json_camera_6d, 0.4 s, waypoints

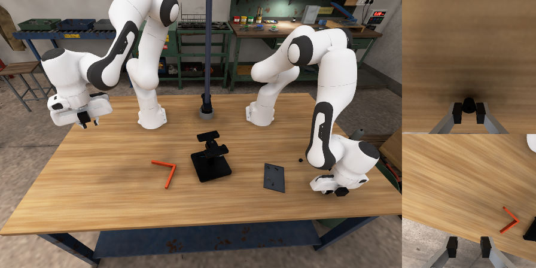R -456 -42 745, -2 73 69, 88 -31 36, 32. L 576 257 821, -2 72 69, 100 -3 7, 19. Camera 770, 1 -72 -69
{"right": {"position": [-0.456, -0.042, 0.745], "rotation": [-0.472, -0.614, 0.633, 0.881, -0.312, 0.355], "gripper": 0.032}, "left": {"position": [0.576, 0.257, 0.821], "rotation": [-0.073, -0.688, 0.722, 0.997, -0.034, 0.068], "gripper": 0.019}}

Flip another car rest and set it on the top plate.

{"right": {"position": [-0.449, -0.043, 0.740], "rotation": [-0.460, -0.616, 0.640, 0.888, -0.320, 0.331], "gripper": 0.032}, "left": {"position": [0.537, 0.217, 0.785], "rotation": [0.010, -0.684, 0.729, 0.984, 0.136, 0.115], "gripper": 0.015}}
